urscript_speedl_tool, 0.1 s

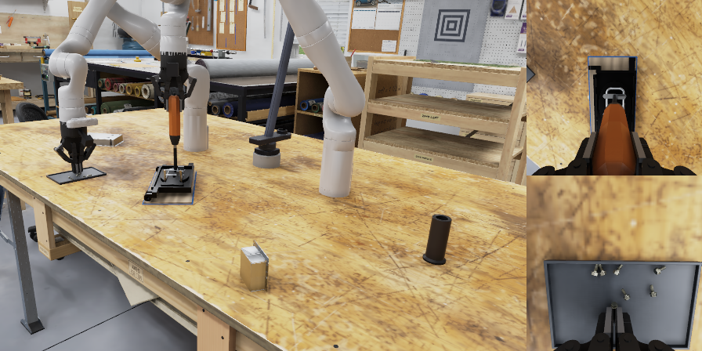R -566 415 1289, 0 100 0, -66 0 -75, 2. L -254 199 1271, 0 100 0, 99 0 11, 32. Camera 1203, 1 31 95, 100 -5 0

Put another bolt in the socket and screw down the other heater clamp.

speedl(in_tool([0.004, -0.015, -0.090, 0.02, 0.09, 0.00]), a=5) # right
rq_move(255) # right
speedl(in_tool([0.001, -0.002, -0.047, 0.00, 0.00, 0.00]), a=5) # left
rq_move(255) # left
